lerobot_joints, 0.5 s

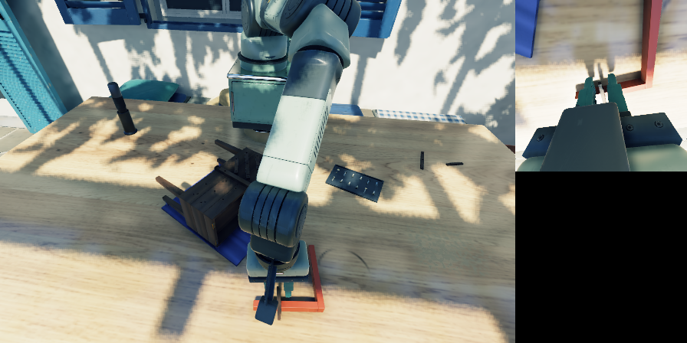R joints -24 77 -33 61 49 54 156, 610 79 32, -1 10 -100, -12 99 10, 22. Camera 816 61 502, -74 -9 -66, -14 99 1
{"j1.pos": -23.6, "j2.pos": 77.3, "j3.pos": -33.1, "j4.pos": 61.4, "j5.pos": 48.8, "j6.pos": 54.2, "j7.pos": 156.0, "grip.pos": 23}

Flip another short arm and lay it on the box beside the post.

{"j1.pos": -26.9, "j2.pos": 78.3, "j3.pos": -36.4, "j4.pos": 60.7, "j5.pos": 46.1, "j6.pos": 53.9, "j7.pos": 160.4, "grip.pos": 0}
